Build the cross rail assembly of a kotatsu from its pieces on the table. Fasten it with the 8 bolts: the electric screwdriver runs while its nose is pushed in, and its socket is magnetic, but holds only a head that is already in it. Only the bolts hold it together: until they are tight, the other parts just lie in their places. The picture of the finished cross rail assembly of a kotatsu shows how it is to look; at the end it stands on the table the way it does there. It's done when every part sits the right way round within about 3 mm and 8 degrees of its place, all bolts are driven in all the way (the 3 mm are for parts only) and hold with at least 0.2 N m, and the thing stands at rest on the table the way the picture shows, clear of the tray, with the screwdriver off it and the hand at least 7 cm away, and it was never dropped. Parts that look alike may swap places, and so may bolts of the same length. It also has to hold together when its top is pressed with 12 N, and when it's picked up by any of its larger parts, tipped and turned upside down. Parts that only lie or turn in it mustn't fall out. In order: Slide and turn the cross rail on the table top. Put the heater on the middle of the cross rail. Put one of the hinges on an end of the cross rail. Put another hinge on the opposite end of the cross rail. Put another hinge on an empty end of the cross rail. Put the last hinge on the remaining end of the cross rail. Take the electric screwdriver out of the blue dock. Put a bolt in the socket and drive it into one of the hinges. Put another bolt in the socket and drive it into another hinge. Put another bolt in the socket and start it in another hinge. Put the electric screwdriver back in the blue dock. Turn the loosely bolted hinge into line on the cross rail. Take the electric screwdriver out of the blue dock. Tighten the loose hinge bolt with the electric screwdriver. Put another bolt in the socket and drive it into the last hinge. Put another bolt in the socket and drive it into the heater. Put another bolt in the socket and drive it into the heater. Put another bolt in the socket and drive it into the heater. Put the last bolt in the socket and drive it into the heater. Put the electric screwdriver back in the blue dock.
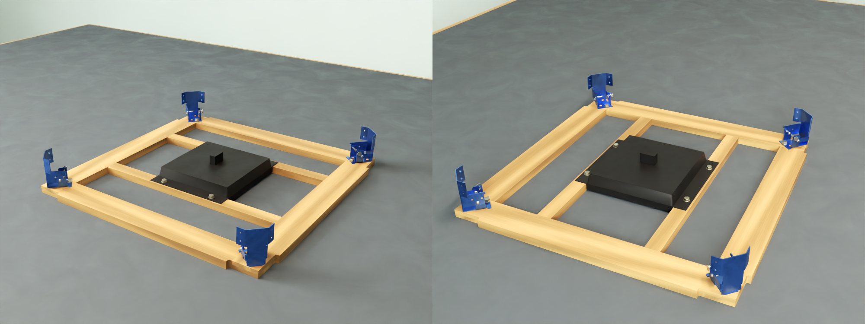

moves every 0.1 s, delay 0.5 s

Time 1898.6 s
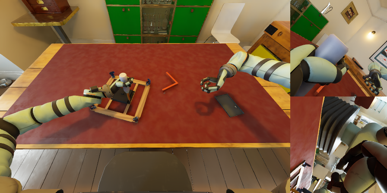C557 R567590329408537512489505401002t514529591i515550592m505537562e615546279 L484584326598496479479507402000t530445586i516471561m504472560e381579266 E500546

L499504500
L499502499
L500501499
L500501499m501490487
hold
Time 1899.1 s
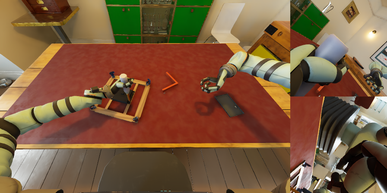C557 R567590329408537512489505401002t514529591i515550592m505537562e615546279 L484587326598496479479506402000t531445586i516471561m504472560e381580266 E500546

hold
L500498499
hold
hold
